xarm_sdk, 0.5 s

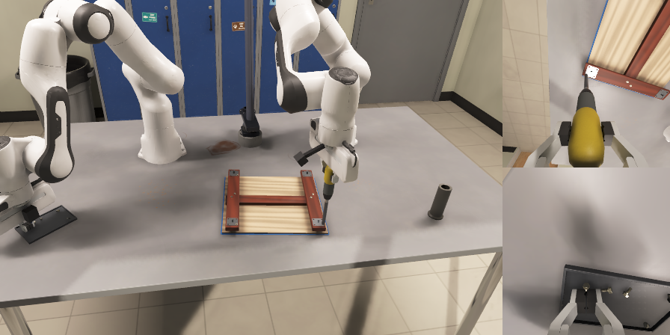R 446 -743 775, 1 0 -100, -79 61 0, 2. L 584 125 983, -1 3 -100, -99 -17 1, 34. Camera 1417 -241 1576, -82 14 -55, 16 99 2
right.set_servo_cartesian([446.0, -743.0, 775.3, -179.7, 0.4, -127.9])
right.set_gripper_position(18)
left.set_servo_cartesian([583.8, 124.5, 982.9, 179.7, 1.5, -80.1])
left.set_gripper_position(362)

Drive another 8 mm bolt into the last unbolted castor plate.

right.set_servo_cartesian([446.0, -743.1, 775.4, -179.7, 0.4, -127.9])
right.set_gripper_position(2)
left.set_servo_cartesian([580.7, 122.7, 983.2, 179.8, 1.7, -80.1])
left.set_gripper_position(3)
